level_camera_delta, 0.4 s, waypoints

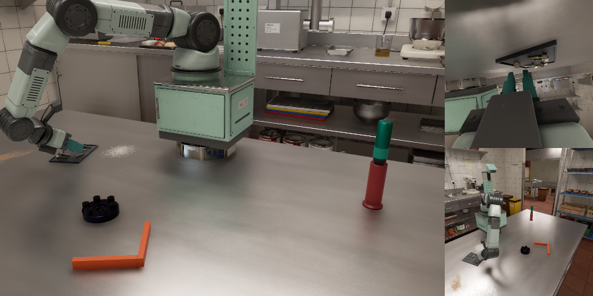R -456 439 1137, 37 57 73, -89 1 45, 19. Camera 480, 0 36 93, 100 0 0

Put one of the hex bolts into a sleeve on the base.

R498519500500498500499
